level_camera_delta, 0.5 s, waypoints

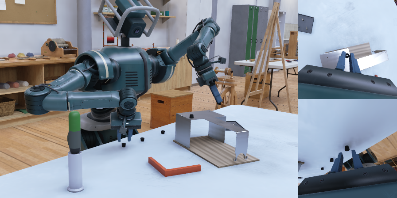R -85 426 1332, -8 85 52, -99 0 -17, 27. L 283 280 1403, 45 88 -11, 0 -13 -99, 13. Base. Camera 465, 0 20 98, 100 -2 0

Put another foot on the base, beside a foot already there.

R500500500500500500500 L502520502514501491496 B500500500
